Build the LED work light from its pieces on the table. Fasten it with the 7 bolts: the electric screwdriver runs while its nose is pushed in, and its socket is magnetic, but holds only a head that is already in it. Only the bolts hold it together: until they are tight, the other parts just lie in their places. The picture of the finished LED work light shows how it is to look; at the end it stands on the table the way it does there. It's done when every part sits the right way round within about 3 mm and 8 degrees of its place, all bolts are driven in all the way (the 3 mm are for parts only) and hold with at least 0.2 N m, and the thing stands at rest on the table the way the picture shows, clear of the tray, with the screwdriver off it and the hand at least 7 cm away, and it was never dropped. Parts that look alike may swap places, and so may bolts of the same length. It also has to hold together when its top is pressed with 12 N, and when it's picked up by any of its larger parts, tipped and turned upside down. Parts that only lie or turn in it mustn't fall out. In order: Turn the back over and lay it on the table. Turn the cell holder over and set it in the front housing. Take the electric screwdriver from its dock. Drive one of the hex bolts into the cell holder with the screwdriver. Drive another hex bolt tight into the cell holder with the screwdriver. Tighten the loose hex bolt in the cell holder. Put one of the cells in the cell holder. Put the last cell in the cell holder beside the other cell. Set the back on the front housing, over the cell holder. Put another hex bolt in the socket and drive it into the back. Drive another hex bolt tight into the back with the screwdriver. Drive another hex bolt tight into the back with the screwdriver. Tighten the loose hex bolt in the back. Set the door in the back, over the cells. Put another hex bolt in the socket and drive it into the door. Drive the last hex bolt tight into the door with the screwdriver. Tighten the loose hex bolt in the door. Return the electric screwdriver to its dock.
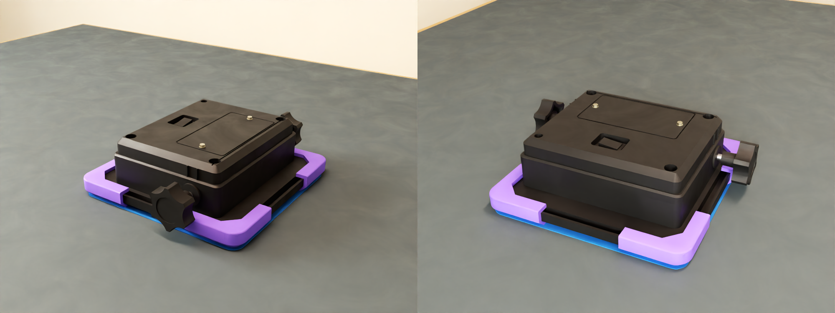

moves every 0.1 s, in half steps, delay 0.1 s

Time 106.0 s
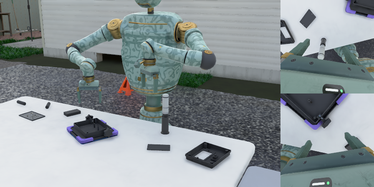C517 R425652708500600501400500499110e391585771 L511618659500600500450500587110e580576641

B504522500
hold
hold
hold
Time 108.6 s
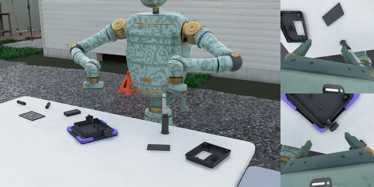C517 R428652705500600501400500499110e395584767 L543638632500600500439500579099e614579651

L568546445500492500495
L566544447498492500500
L566542447498490500500
L564542448500490500500
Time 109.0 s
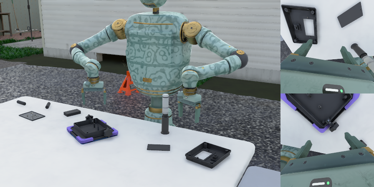C517 R428652705500600501400500499110e395584767 L558647621500600501434500575094e620578655

L564544446498490500495
L566544447498490500500
L568542449498490500500
L565544451500490500500
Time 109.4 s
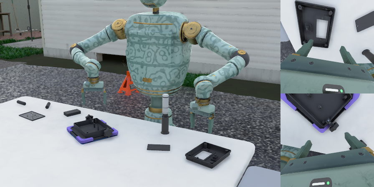C517 R428652705500600501400500499110e395584767 L572657609500600501429500570089e621579657

L559546454500492500497
L550550459498494500507
L537552467498494500500
L521544483
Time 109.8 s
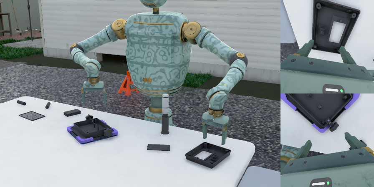C517 R428652705500600501400500499110e395584767 L584667600500600501425500566086e617584656

L505530495
L498514500
hold
hold
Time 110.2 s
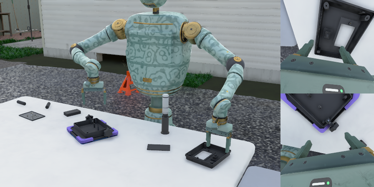C517 R428652705500600501400500499110e395584767 L586673598500600500424500565086e615586656

hold
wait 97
L500502500
L502512500
L506524501
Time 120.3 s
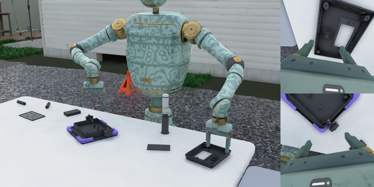C517 R428652705500600501400500499110e395584767 L585673598500600500424500565086e615587656

L506532501
L506534501
L504528501
L504520499
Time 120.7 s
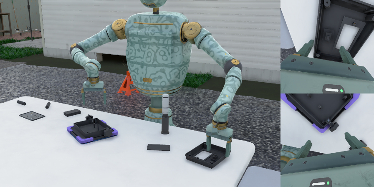C517 R428652705500600501400500499110e395584767 L587680598500600500424500565086e612590656

L502516498
L500512500
hold
hold
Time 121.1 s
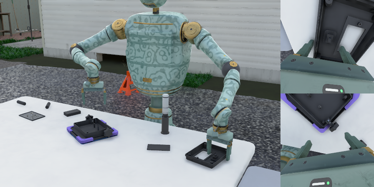C517 R428652705500600501400500499110e395584767 L587683598500600500424500565086e610592656

L502500500500500500464
hold
hold
hold
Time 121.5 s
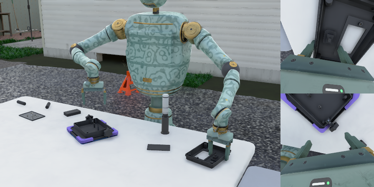C517 R428652705500600501400500499110e395584767 L587683598500600500424500565073e610592656

hold
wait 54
L500498500
L498488500
L498472502
